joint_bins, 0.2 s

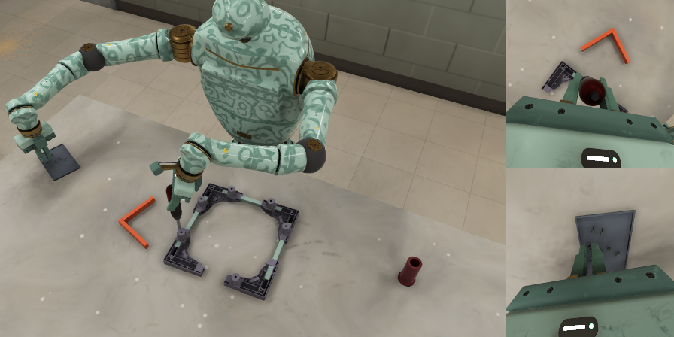R joints 99 60 -91 56 -120 100 72, 580 -552 30, -1 0 -100, -96 29 0, 9. L joints 104 21 -74 81 114 -95 28, 635 22 176, 22 -37 -90, -86 -50 0, 32. Torso joints 181. Base. Camera 1201 548 1134, -60 -30 -74, -44 90 0

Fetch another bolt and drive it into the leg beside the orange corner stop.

128 128 128 128 128 128 128 22 128 128 128 128 128 128 128 50 128 128 128 128
